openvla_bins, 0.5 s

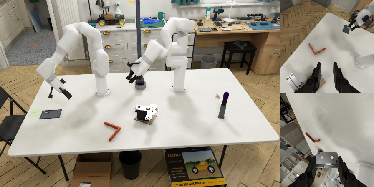R -523 14 1736, 68 71 17, -20 -4 98, 49. L -61 -99 1570, -65 71 27, -46 -65 61, 30. Camera 1938, -2 -82 -58

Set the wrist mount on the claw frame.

205 126 83 106 146 94 107 127 129 128 128 128 129 85
